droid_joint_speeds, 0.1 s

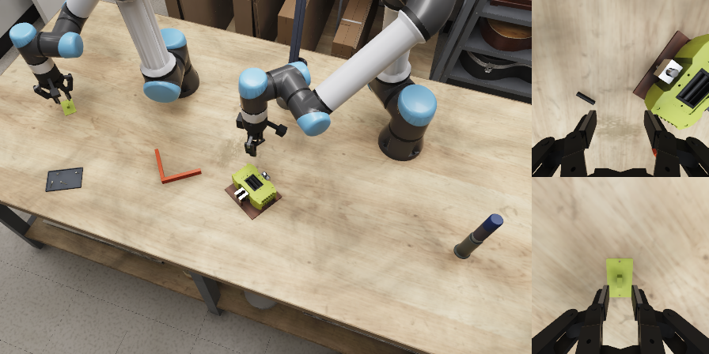R joints -73 4 134 138 90 59, 301 -759 59, 0 -1 -100, 74 -68 1, 30. L joints 46 9 117 125 90 -42, 298 -18 113, 0 0 -100, 100 4 0, 62. Camera 1011 281 1221, -47 -18 -86, -34 94 -1

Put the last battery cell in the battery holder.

[0.00, 0.00, 0.00, 0.00, 0.00, 0.00, 0.65, 0.27, 0.03, 0.14, 0.17, 0.02, -0.76, 0.28]
